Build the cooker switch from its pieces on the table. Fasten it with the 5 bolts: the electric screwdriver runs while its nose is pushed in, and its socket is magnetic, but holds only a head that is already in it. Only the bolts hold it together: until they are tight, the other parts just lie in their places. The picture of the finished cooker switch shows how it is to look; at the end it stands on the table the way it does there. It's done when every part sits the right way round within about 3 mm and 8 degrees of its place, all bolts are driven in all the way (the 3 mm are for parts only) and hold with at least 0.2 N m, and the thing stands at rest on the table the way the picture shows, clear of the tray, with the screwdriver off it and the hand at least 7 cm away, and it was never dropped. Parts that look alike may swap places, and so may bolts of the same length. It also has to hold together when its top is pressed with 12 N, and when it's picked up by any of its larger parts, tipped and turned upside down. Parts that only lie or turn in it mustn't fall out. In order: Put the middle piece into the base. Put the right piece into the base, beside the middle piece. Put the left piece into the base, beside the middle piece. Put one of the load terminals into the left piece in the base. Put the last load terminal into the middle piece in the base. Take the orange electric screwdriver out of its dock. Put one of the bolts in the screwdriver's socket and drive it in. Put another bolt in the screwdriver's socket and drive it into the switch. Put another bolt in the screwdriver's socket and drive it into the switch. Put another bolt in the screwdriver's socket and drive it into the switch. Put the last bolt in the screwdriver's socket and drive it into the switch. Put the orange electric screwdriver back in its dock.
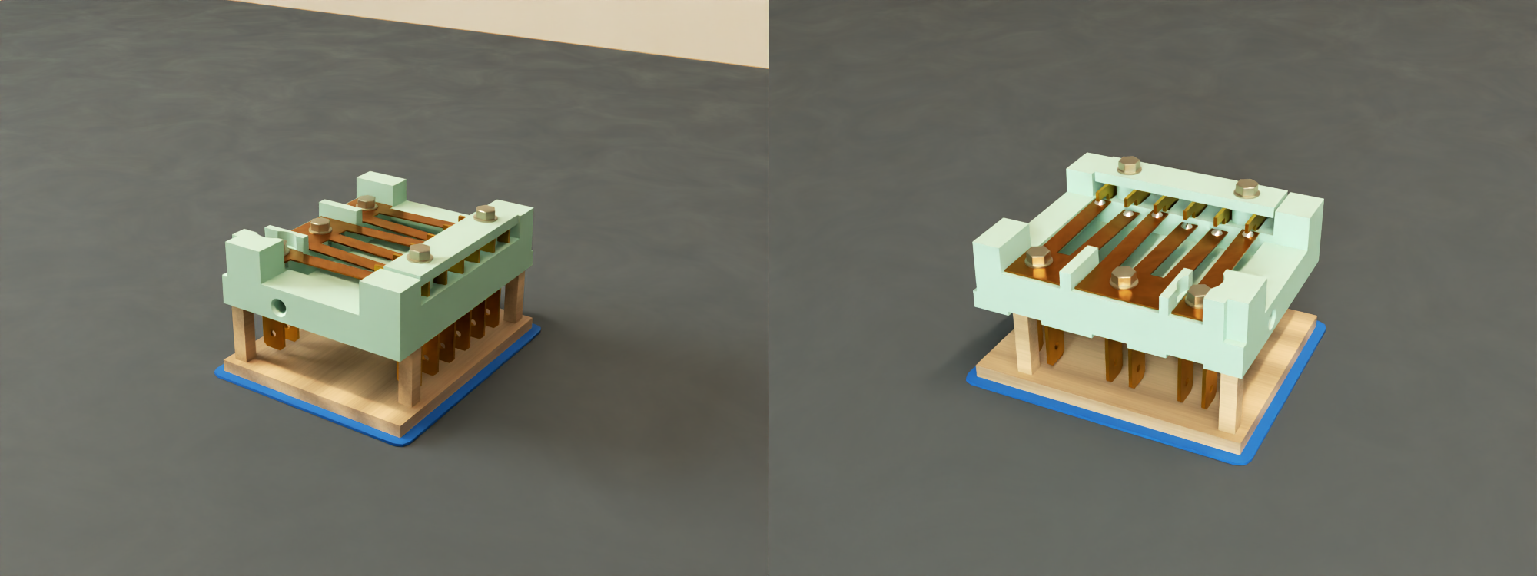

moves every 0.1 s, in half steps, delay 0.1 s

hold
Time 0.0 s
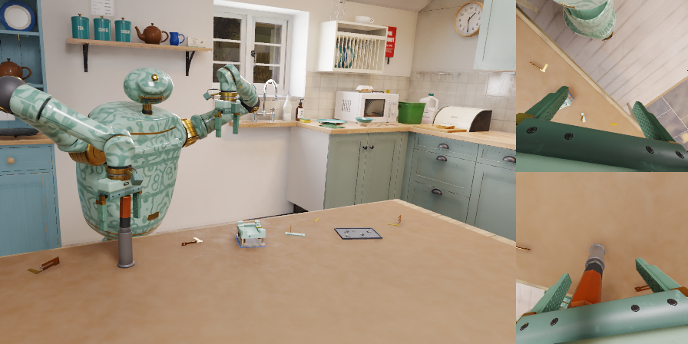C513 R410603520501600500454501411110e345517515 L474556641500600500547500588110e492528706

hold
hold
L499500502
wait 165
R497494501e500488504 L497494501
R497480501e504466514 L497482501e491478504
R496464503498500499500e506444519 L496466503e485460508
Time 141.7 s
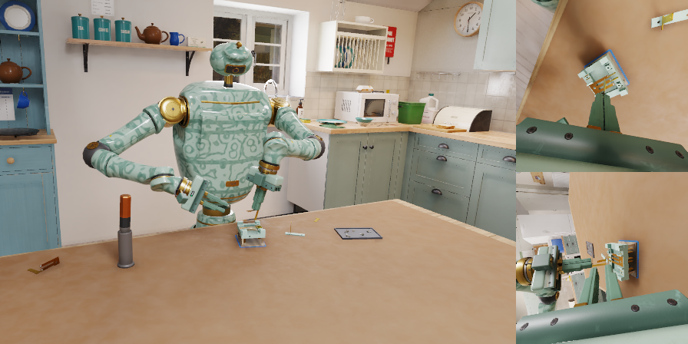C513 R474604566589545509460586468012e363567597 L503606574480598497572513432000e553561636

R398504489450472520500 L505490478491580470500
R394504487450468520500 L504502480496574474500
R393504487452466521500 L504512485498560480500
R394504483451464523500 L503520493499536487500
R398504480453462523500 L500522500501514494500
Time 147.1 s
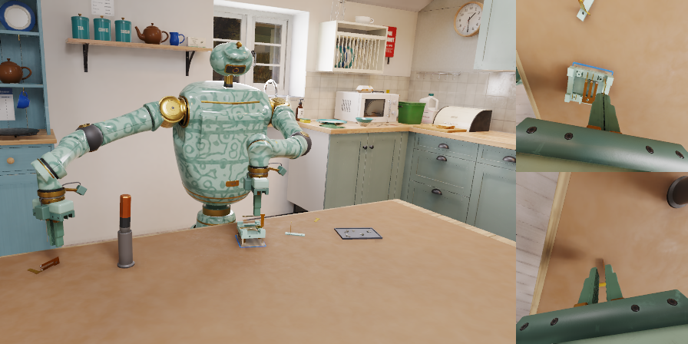C513 R364622521502600499591497458012e360556594 L504610569500600500522500402000e541560631

L500512500
L498508504
L498506506
L500504504
L501504503
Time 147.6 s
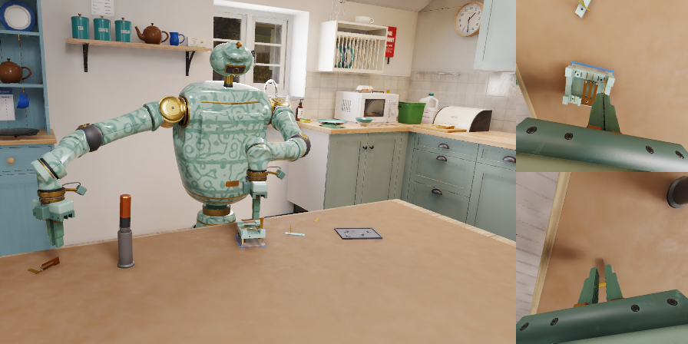C513 R364622521502600499591497458012e360556594 L503613569501600500522499402000e541562632

L501504503
L502504501
L500502500
L500502500
L500500500
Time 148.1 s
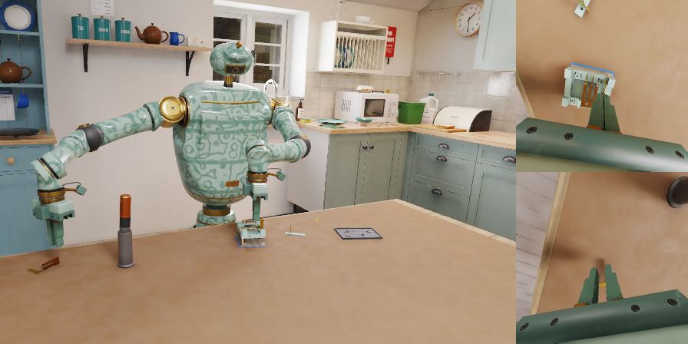C513 R364622521502600499591497458012e360556594 L503614569501600500522499402000e541562632

hold
L500498500
hold
hold
hold
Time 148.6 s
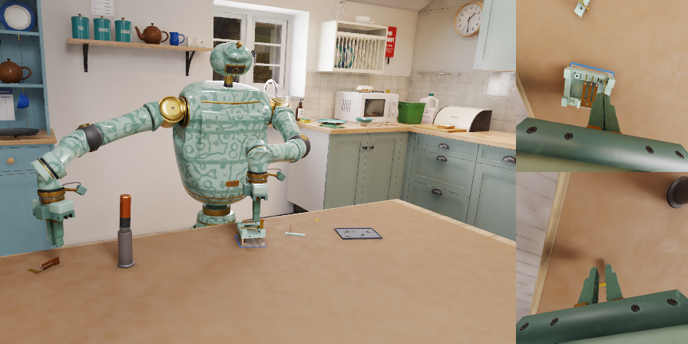C513 R364622521502600499591497458012e360556594 L503615569501600500522499402000e541562632

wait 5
L500502500500502500500
L500508500
L499514502500502500500
L499516502500504500500
L502518501
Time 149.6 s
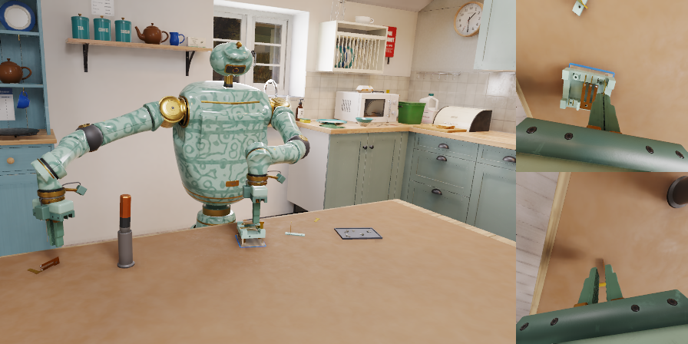C513 R364622521502600499591497458012e360556594 L503617569501600500520500402000e540563632

L502518501500502500500
L500514500
L500510500
L500506500498498499500
L500502500498496499500
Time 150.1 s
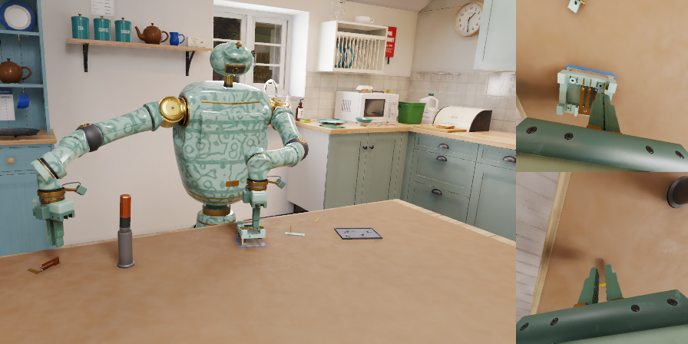C513 R364621521502600499591497458012e360556594 L503621569501600500519500402000e539565633

L498500499499494502500
L500502500499492502500
L500502500500494500500
L500504500500496500500
L500506500500500500500
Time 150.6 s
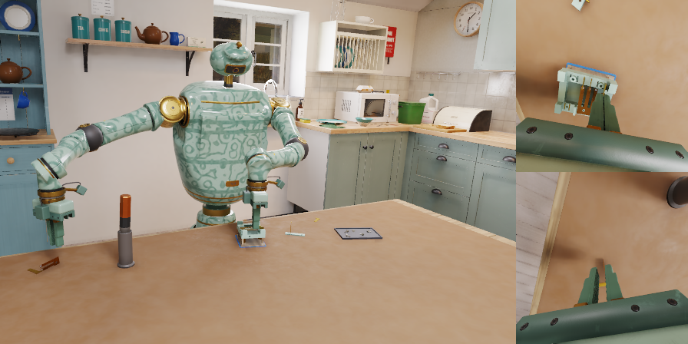C513 R364621521502600499591497458012e360556594 L504621569500600500525500403000e539565633

hold
L497506501500504500500
hold
L497506501500504500500
hold
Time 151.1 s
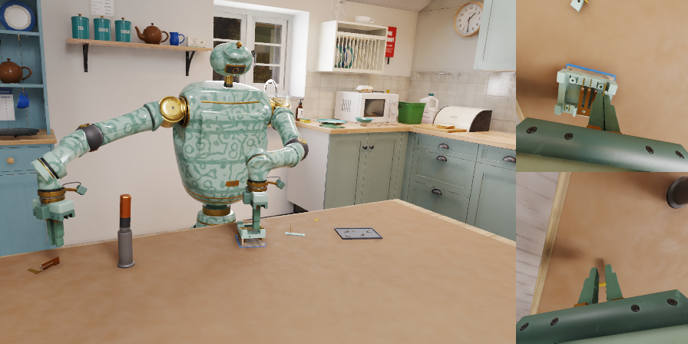C513 R364621521502600499591497458012e360556594 L504621569501600500522500403000e539565633

hold
hold
hold
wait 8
L497502503
L497502503499502502500
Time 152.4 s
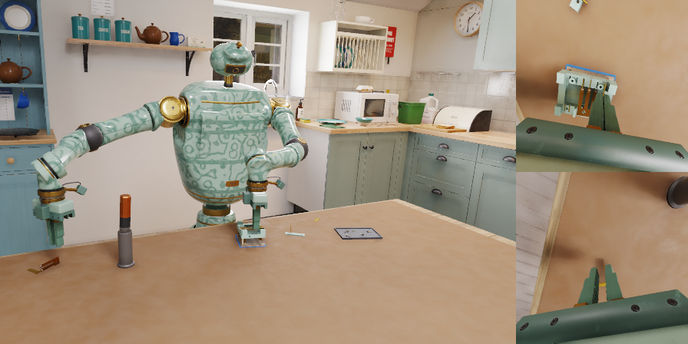C513 R364621521502600499591497458012e360556594 L504621569501600500522499402000e539565633

hold
L496500505499502502500
L496500505500504500500
hold
L499500502
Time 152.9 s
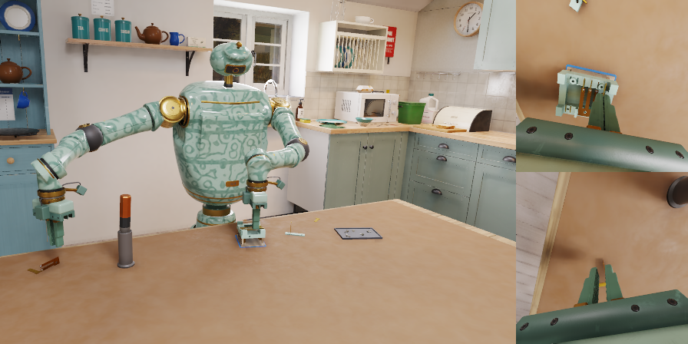C513 R364622521502600499591497458012e360556594 L503622570501600499520499402000e540566633

L499500502501498503500
hold
L498500499500498500500
L498500499500496500500
hold
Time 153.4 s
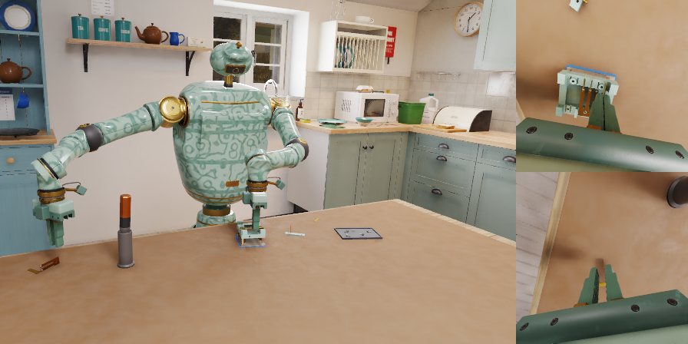C513 R364621521502600499591497458012e360556594 L503622569501600500521499402000e539566633

L500498500
hold
hold
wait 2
L499502502500502500500
hold
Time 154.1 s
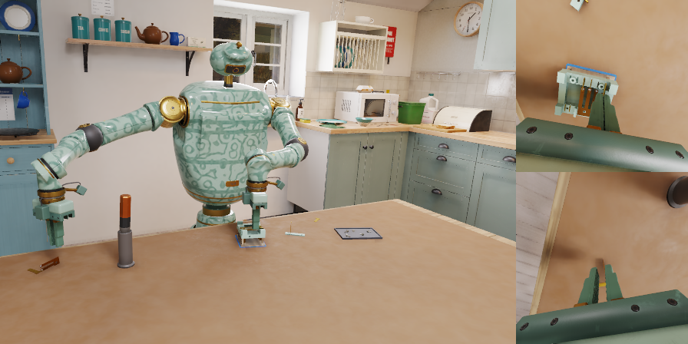C513 R364621521502600499591497458012e360556594 L503622569501600500522500402000e539566633

L499502502
hold
hold
L500500500
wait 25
L500500500
L500502500
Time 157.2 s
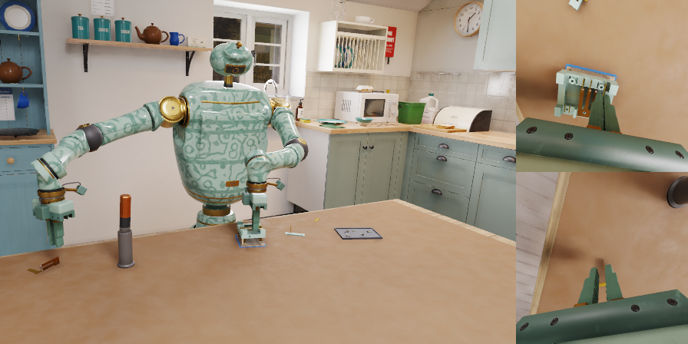C513 R364622521502600499591497458012e360556594 L503622569501600500521500402000e539566633

L499502502500500500514
L499502502500500500508
hold
hold
hold
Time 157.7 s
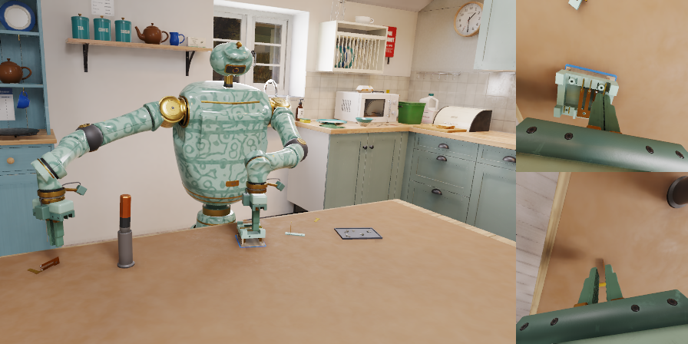C513 R364622521502600499591497458012e360556594 L503623569501600500521500402006e539566633

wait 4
L500500500
L498500499
L497496501
L496490500
L498478499
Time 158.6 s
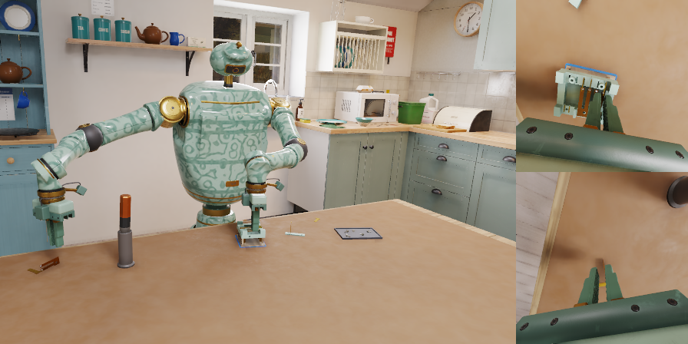C513 R364622521502600499591497458012e360556594 L503622569501600500521500402006e538566633

L500468500500500500530
L503466499
L503470499
L502482501
hold
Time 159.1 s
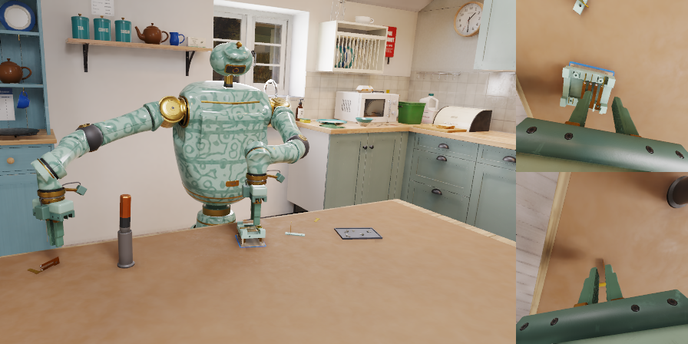C513 R364622521502600499591497458012e360556594 L503615569501600500521500402036e540562632

hold
hold
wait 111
R500504500500502500500 L495492502492506503500
R500510496 L487484505481514509500
R501520492500502500500 L479472508467524512500
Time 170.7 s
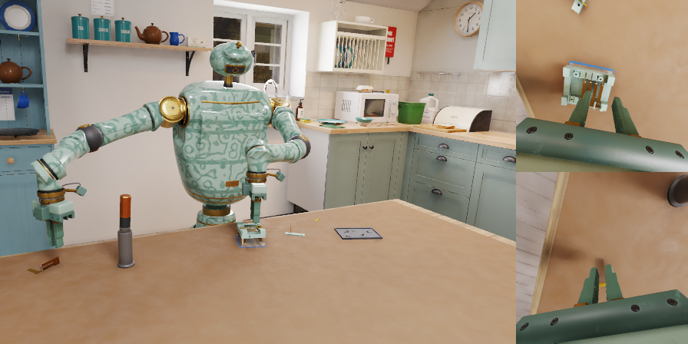C513 R364623521502600499590497457012e361557593 L502613569498600493517494402036e544564633

R502530490500504500500 L472460510452534514477
R501536492 L467452512444540513500
R502532496 L466450514443538510500e546550550
R501524498 L464448513442536508500
R501520498 L464444513439534506500
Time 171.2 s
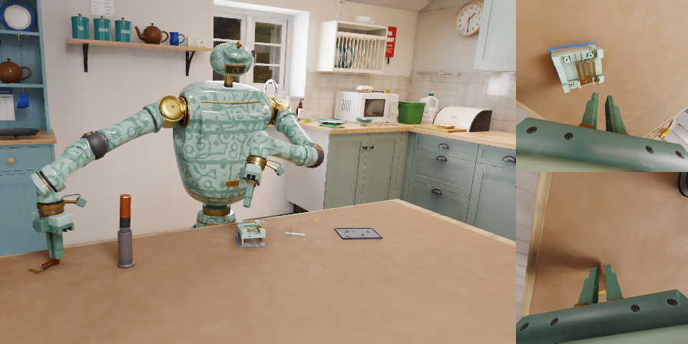C513 R364632519503600499590497456012e366562591 L492599573476581446485442420013e558575646

R501514498 L468444514436532501500
R503508499 L467444516435528498500
L470452515445522496500
R499500502 L475462513458516497500
L484476506475508498500
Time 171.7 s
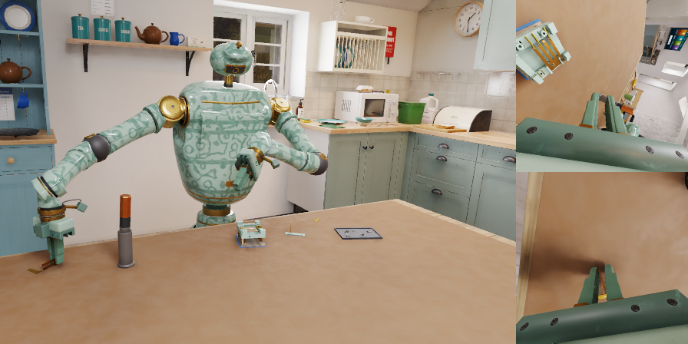C513 R364633519502600499590497456012e367564590 L485587576464550421471414458013e563584656

L495492502489502500500
hold
hold
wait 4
L499498502
hold
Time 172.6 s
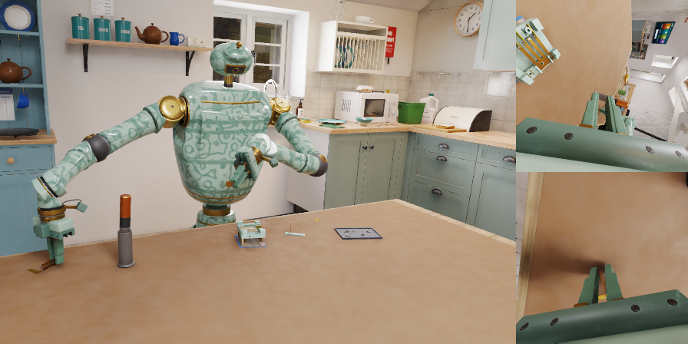C513 R364633519502600499590497456012e367564590 L484586577463547420471412462013e563585657

hold
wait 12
R500498500500502500488
hold
hold
hold
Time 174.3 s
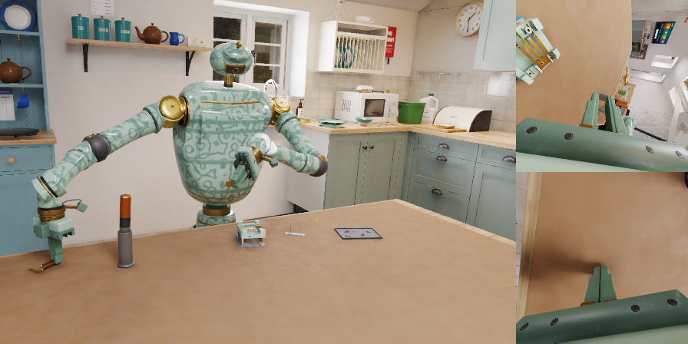C513 R364633519502600499589498455000e367564590 L484586577463547420471412462013e563585657

hold
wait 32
L496502498501502498500
R499492502 L485516496504508495500
R499484502 L468530488508514492500
R499468502 L454542480510520491500
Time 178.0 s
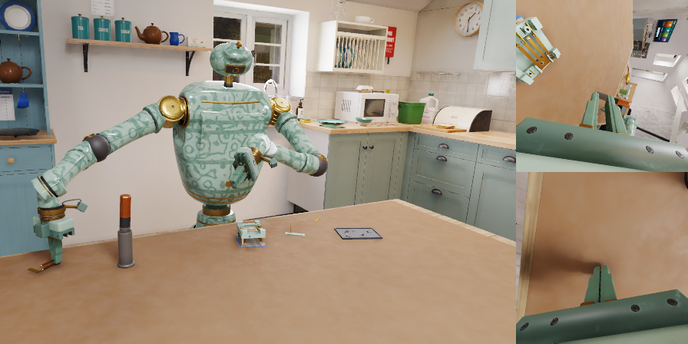C513 R364632519502600499589498455000e366563591 L481589575461550423466414461013e561583654

R501450503500498500500 L446550475511524489500
R505434504 L453546473508520492500
R511424505501496498500 L463536473504512495500
R519418506503494497500 L476522479
R527414509504490495500 L487512484
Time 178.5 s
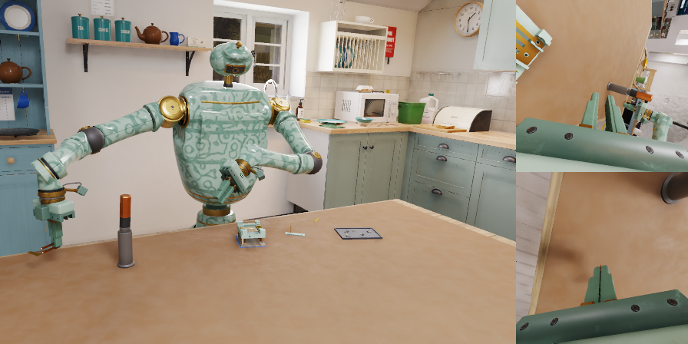C513 R366617520503600499590497457000e361555592 L470600569454557432455419462013e554580647

R536414513504486495500 L494506493
R545416517503484493500 L498502499
R551414518504482491500
R554412517506482492500
R556412517506480492500
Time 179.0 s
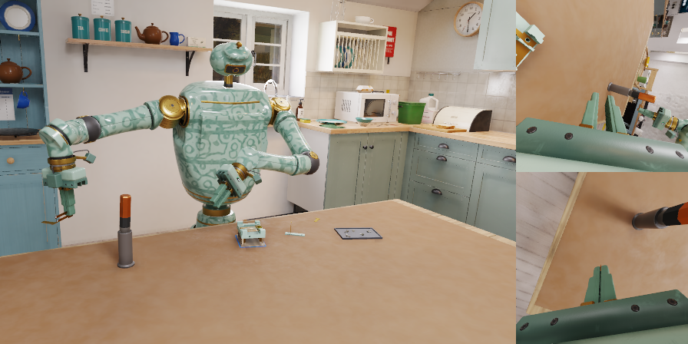C513 R377594523508600503595493470000e360547592 L469601567454557432455419462013e553580646

R555414519504480491500
R558416523505478489500
R562420527506474487500
R571434533504470486500e509474489
R579452540503466484500
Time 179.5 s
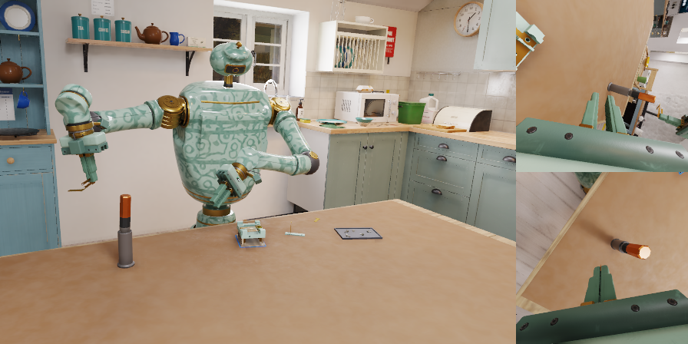C513 R393572529516598509598485490000e362542588 L469601567454557432455419462013e552580647

R584470547504464480500
R589486547502462479500e504500495
R594500549501462478500
R593512553501464477500
R585526551501466477500
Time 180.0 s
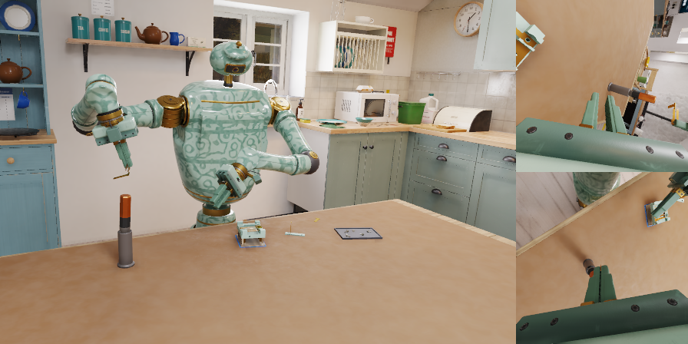C513 R416567541528595517592469522000e363543588 L469601567454557432455419462013e552580647

R578540546499468478500
R574554545498470480500
R568560544498472480500
R566564544497474481500
R564568543495476481500
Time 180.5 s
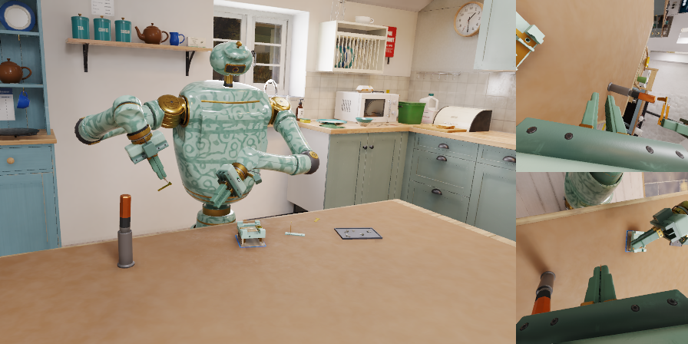C513 R438582555539588526574453549000e365552588 L469601567454557432455419462013e552580647

R564572543495478481500
R564572543495478481500
R562574544495478481500
R557572544494478482500
R546558535496484485500
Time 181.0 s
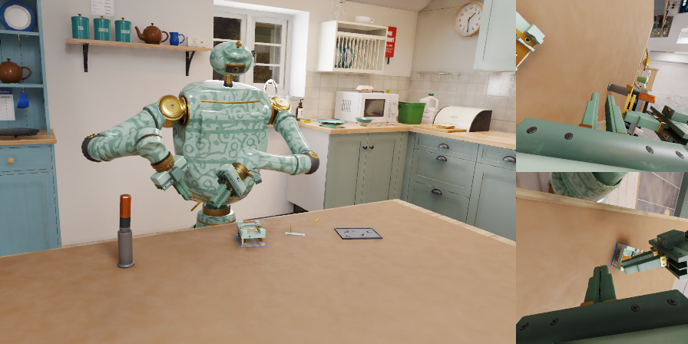C513 R453600565547583531555445563000e370569591 L469601567454557432455419462013e552580647

R533538525496490489500
R518518514498494495500
hold
R500500500
hold
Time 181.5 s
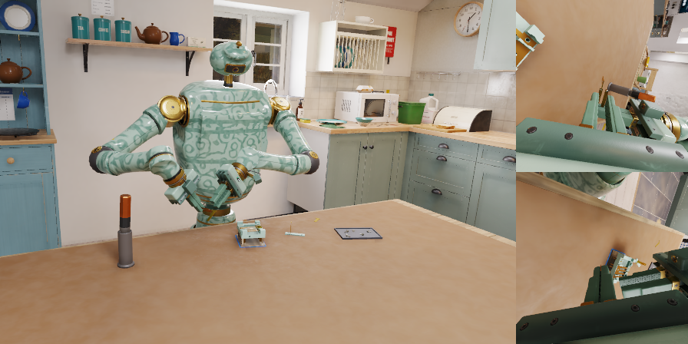C513 R459607569550580533546443568000e373574592 L469601567454557432455419462013e552580647

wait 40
L500500500500502500500
L496506498501502498500
L493512495
L489514491499502497500
L488514488
